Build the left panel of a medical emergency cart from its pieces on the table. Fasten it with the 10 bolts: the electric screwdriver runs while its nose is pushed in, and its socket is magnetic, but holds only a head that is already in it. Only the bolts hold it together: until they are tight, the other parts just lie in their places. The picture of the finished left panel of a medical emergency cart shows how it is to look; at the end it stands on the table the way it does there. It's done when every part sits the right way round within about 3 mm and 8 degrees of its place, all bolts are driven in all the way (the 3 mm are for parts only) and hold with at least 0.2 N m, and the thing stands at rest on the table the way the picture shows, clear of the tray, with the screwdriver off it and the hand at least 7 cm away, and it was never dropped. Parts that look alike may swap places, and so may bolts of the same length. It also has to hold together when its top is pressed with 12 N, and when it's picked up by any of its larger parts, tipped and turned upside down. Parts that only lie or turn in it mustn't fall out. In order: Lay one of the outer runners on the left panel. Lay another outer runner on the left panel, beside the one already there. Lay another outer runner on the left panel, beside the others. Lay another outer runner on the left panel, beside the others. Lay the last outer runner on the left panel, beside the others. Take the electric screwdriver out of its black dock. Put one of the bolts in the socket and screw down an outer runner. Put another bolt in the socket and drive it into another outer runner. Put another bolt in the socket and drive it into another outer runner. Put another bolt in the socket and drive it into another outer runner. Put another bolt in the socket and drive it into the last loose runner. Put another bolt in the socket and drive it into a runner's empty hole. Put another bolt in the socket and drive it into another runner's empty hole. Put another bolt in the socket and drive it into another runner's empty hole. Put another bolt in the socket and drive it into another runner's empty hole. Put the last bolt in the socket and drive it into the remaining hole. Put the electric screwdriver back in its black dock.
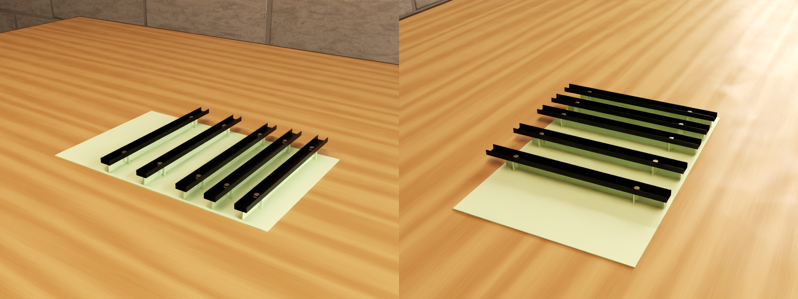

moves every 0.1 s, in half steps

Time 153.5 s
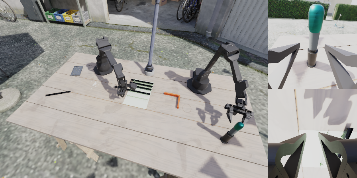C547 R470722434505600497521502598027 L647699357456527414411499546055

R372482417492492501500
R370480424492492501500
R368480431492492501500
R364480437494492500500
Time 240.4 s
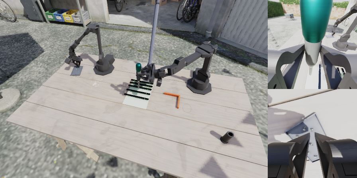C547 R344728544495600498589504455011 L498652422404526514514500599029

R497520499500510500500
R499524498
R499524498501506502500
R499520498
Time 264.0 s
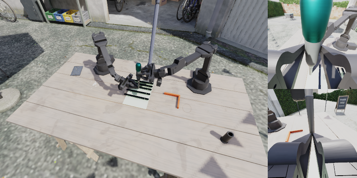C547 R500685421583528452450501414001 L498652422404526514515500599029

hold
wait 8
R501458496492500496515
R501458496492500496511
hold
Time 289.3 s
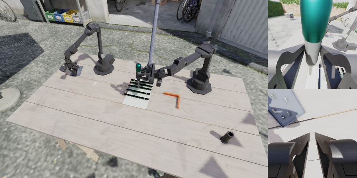C547 R350719505497600496591501458011 L498653422404526514514500599029

R460516624502466506500
R473524611503470503500
R485528586503476503500
R491530560501484504500
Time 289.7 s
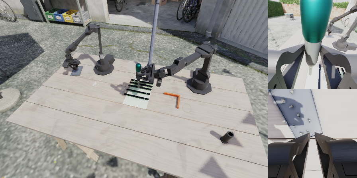C547 R345723523496600497597503475011 L498653422404526514514500599029

R497526533
R499520515
hold
hold
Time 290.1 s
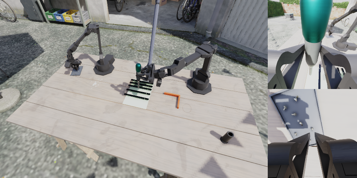C547 R344726527495600497598504479011 L498653422404526514514500599029

R498502501500500500500
R498500501
hold
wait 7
R498502501500504500500
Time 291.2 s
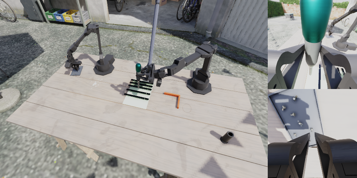C547 R345727527496600497598504479011 L498653422404526514514500599029

R497510499500512500500
R496518499498518501500
R495522498499518503500
R497524499498514501500
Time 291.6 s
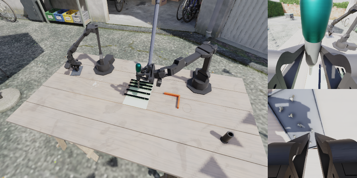C547 R344729527496600497596503472011 L498653422404526514514500599029

R497522499
R498518501500504500500
R498512501
hold
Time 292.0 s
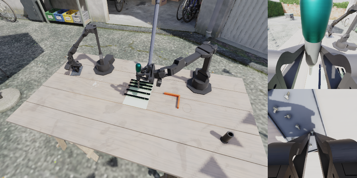C547 R344733527496600497595503469011 L498653422404526514514500599029

R500504500
hold
hold
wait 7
R500500500501502502490
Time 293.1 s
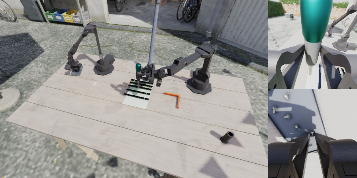C547 R344733527496600497595503469011 L498653422404526514514500599029

hold
hold
hold
hold
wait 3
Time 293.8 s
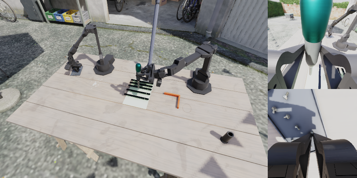C547 R344733527496600497595503468002 L498652422404526514514500599029

hold
hold
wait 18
R498500501
R493492498499500503500
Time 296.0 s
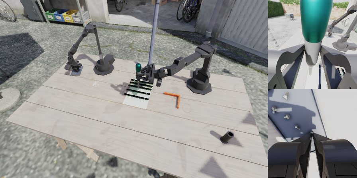C547 R344733527495600497595503468002 L498652422404526514514500599029

R487482494498500507500
R485474493
R485468493
R483458487496502508500
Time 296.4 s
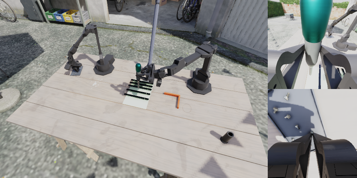C547 R344732527496600497595503468002 L498652422404526514514500599029

R483450476494504506500
R485450452489508504500
R487456426484512501500
R491464395477516500500
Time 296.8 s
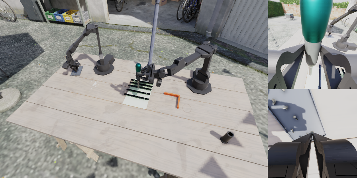C547 R344727520497600492593500463002 L498652422404526514514500599029

R493470371472520499500
R502474353469522496500
R511478348468524492500
R521478347468524488500
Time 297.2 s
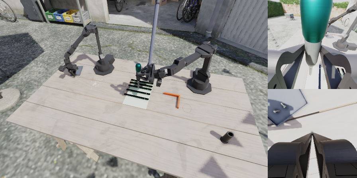C547 R347724499499597477587490453002 L498652422404526514514500599029

R532478347469526483500
R539474349470526481500
R547472350469524479500
R554468352471524478500
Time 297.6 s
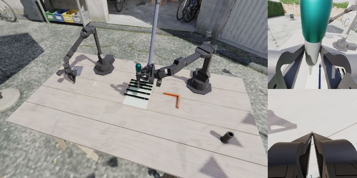C547 R354722477507593463577471443002 L498652422404526514514500599029

R562466356474524475500
R568466360476522472500
R574466366479522469500
R581464372480522467500
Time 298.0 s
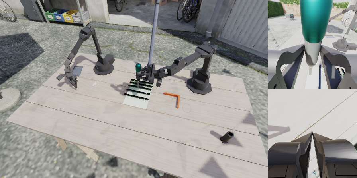C547 R366719456517586452563453438002 L498652422404526514514500599029

R589462378481522464500
R597462384483520464500
R601460389484518461500
R607458393488518460500
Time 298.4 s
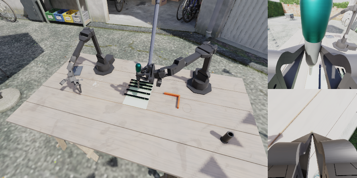C547 R382716440528578444544437436002 L498652422404525514514500599029

R613456397489518457500
R619454404493518456500
R625454410495516455500
R630456417497516454500
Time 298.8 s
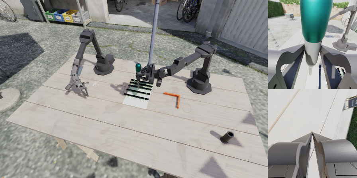C547 R402712426541568440520429433002 L498652422404525514514500599029

R633456424499514454500
R636456434503514453500
R638454441504512452500
R640454451507512453500
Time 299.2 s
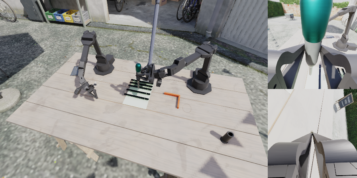C547 R423708417553559439496430429002 L498652422404525514514500599029

R642456457509512452500
R643456465513510451500
R646456470515510450500
R648454480516508450500
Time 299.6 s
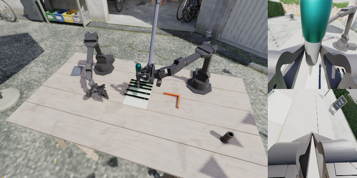C547 R445704413563549440474441424002 L498652422404525514514500599029

R651452490519508451500
R652454498521506450500
R649456503523506452500
R648460510525506451500
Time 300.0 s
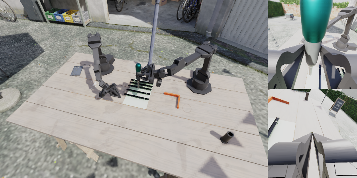C547 R469701414573540444458462418002 L498652422404525514514500599029

R647460515528504452500
R641460521529504454500
R634458526528502459500
R612444525523502462500
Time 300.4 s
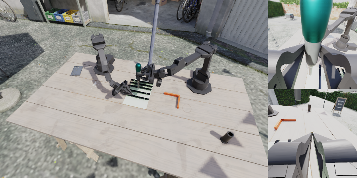C547 R491698418580532449450488414002 L498652422404525514514500599029

R588428522515500469500
R557422512507500477500
R533422503
R516424497
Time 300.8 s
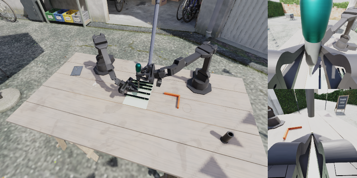C547 R499694421583528452449501414002 L498652422404525514514500599029

R509426497
R508430497
hold
hold
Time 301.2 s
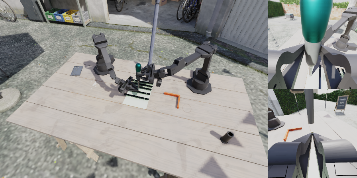C547 R500692421583528451449501414002 L498652422404525514514500599029

hold
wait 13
R506446500
R504436499492500494500
R503424497
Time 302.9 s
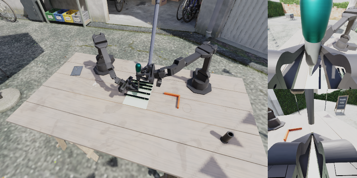C547 R500691421583528451449501414002 L498652422404525514514500599029

R502420495
R502422495
R501426497
R501430497491500493500
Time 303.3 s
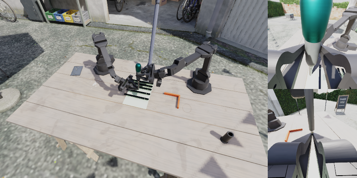C547 R500688421583528452449501414002 L498652422404525514514500599029

R501434497
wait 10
R501446497 L504466499498498507500
R500452500492500494500 L504472499
R498452501 L506478498499498504500
R496448499 L506484498499498503500
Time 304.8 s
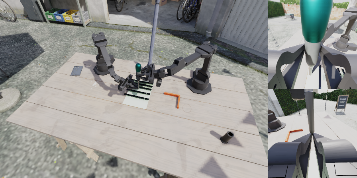C547 R500687421583528452449501414002 L498652422404525514514500599029

R497442497489500493500 L506486498
R498436494489500491500
R497442491 L505480496
R499452490493502492500 L502474495496500506500
R500454489493500492500 L502472495496502506500
R500454489495496491500 L501472497496506506500
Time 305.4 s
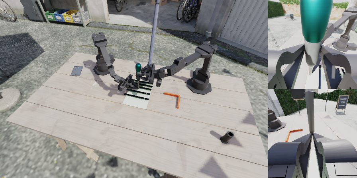C547 R500686421583528452450501413002 L498652422404525514515500599029

R503452490493490492500 L501474497496512506500
R505452490493484492500 L502476499496516506500
R505452490491480493500 L502476499498520505500
R506452492491478493500 L502478499497522503500
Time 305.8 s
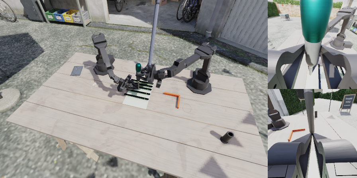C547 R500686421587528460458502409002 L498652422406525523523500597029

R506452492491476493500 L500478500497522503500
R504454492491476493500 L501480502495524504500
R504454492491476493500 L503478501498522505500
R504454492491478493500 L503478501498522505500
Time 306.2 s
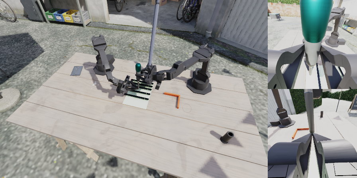C547 R500686421592527471470502405001 L498652423410525534536500593029

R504454492491478493500 L502478499499522504500
R504454492491478493500 L502478499498522505500
R504454492491478493500 L503478501498524505500
R504454494491476493500 L503478501497524503500
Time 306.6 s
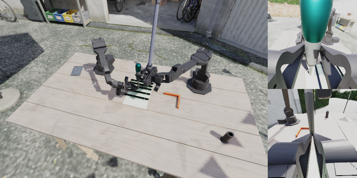C547 R500685420595526483482501402002 L498652423415525546547500588029

R504454494491476493500 L505476502499524504500
R504454494491476493500 L505476502499522504500
R504456494494480494500 L505478502499520504500
R502456495494484494500 L505478502498516505500
